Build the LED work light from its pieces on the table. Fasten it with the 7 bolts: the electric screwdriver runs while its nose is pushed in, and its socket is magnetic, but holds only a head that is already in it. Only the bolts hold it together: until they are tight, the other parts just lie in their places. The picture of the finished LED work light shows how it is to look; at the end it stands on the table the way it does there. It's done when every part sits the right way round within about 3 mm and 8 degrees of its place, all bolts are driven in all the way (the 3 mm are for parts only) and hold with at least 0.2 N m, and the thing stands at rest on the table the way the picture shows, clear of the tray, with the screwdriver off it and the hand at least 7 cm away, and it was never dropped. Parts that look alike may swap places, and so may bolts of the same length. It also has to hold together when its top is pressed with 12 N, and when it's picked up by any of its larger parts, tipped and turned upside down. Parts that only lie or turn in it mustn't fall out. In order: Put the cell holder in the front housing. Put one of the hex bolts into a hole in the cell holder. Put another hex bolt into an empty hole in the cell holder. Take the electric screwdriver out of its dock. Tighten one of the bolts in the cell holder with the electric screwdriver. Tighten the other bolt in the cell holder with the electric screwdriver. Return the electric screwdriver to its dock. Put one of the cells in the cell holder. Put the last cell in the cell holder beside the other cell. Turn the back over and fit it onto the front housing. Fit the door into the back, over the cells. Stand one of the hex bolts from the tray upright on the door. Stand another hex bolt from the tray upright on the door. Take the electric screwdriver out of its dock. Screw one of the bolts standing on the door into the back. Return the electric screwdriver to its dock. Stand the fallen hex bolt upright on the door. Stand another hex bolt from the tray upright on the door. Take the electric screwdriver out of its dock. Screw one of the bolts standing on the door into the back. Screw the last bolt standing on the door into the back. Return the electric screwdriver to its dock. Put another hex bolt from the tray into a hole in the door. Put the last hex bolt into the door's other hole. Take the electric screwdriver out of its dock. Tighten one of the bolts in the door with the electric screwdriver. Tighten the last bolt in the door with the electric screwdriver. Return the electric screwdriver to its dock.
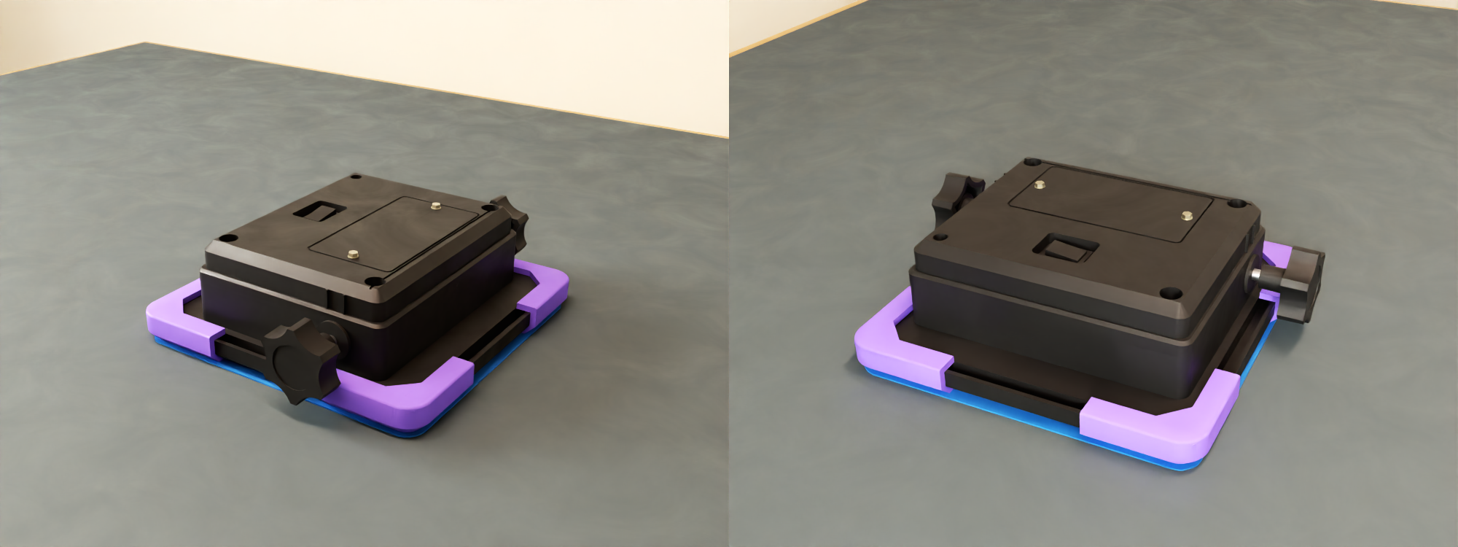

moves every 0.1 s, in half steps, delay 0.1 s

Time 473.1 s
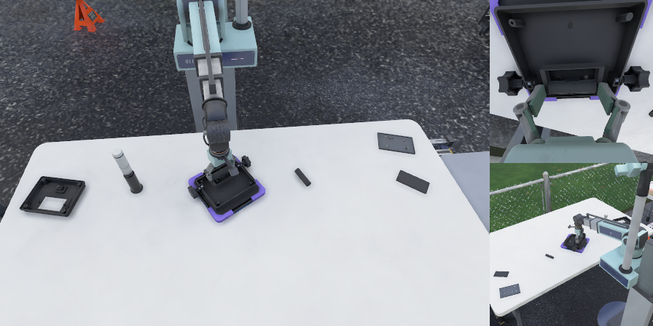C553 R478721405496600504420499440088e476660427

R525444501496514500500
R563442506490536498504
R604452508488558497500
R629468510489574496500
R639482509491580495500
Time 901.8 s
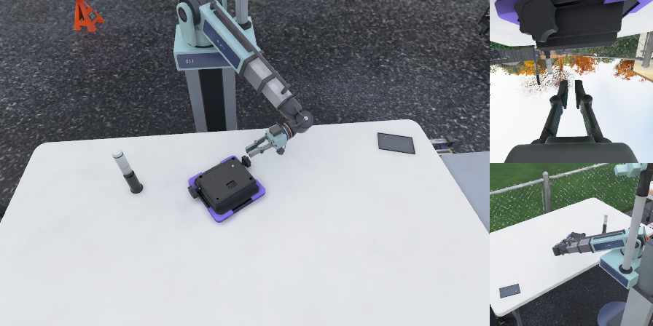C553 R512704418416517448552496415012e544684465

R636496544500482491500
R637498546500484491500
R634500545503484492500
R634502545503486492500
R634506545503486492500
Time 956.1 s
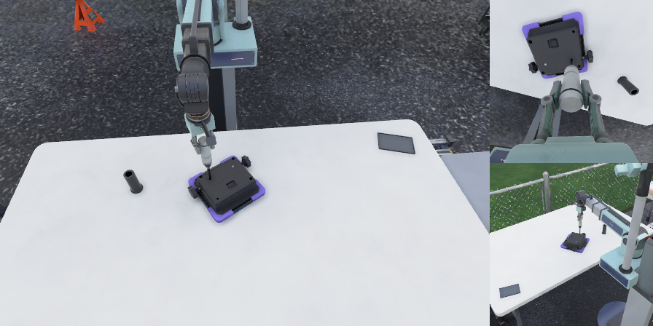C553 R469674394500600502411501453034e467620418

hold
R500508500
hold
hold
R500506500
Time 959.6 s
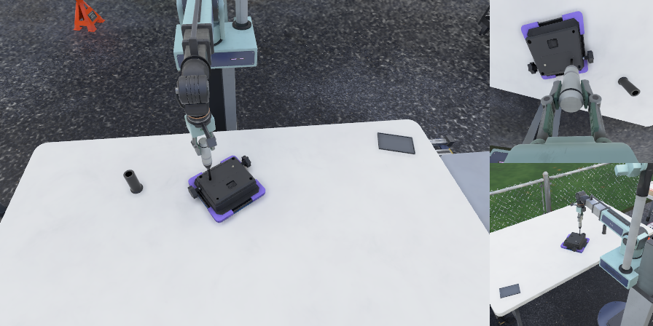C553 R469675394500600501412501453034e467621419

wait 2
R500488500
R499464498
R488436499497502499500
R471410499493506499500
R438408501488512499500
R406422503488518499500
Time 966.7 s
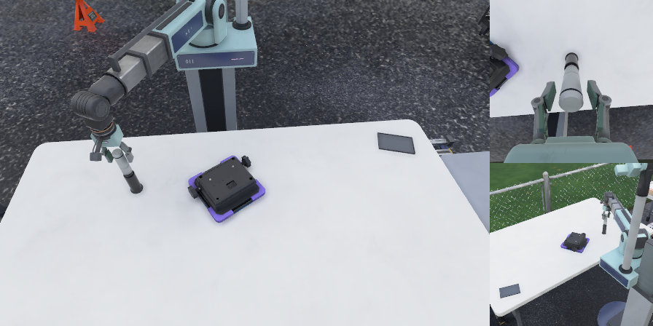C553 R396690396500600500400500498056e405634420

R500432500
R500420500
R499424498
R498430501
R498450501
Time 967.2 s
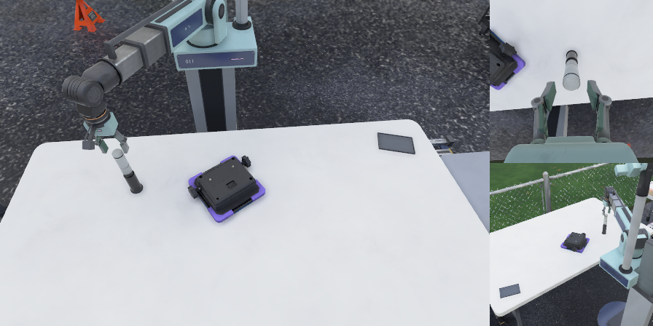C553 R396675396500600500400500498056e405622420

R501472502
hold
R500498500
hold
hold
R500500500
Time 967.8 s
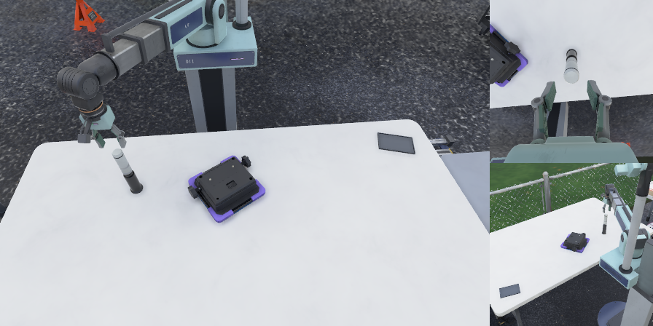C553 R396673396500600500400500498056e405619420

hold
hold
hold
hold
hold
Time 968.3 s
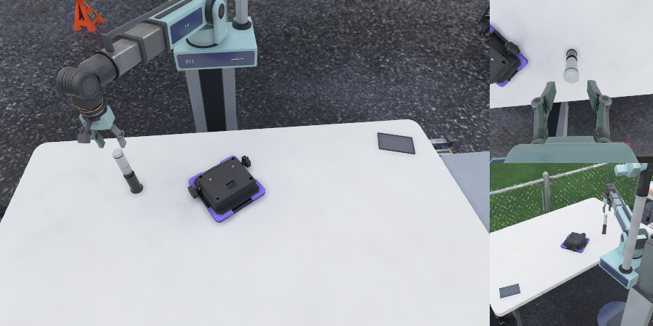C553 R396673396500600500400500498056e405619420

hold
hold
hold
hold
hold
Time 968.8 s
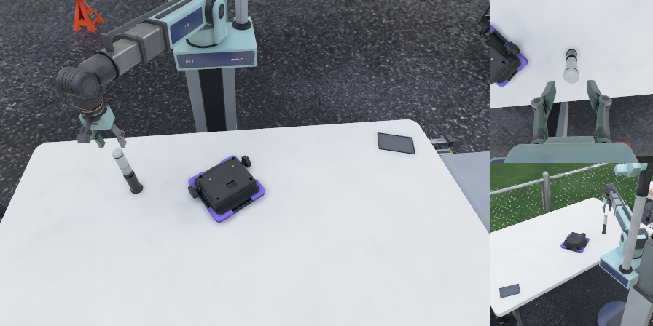C553 R396673396500600500400500498056e405619420

done
